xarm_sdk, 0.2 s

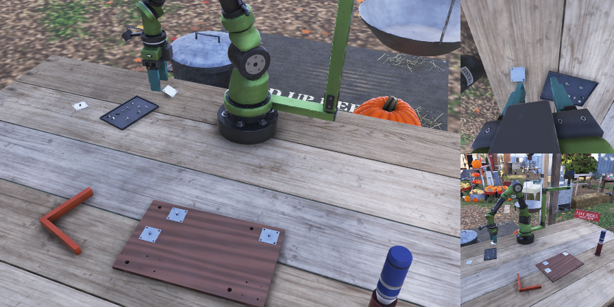R -32 -290 829, 0 0 -100, 99 15 0, 54. Camera 966 331 1502, -72 -29 -64, -36 93 -1
arm.set_servo_cartesian([-31.5, -289.6, 829.5, 179.9, 0.1, 98.7])
arm.set_gripper_position(487)

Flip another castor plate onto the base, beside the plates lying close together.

arm.set_servo_cartesian([-69.7, -307.0, 826.0, 179.9, 0.1, 91.8])
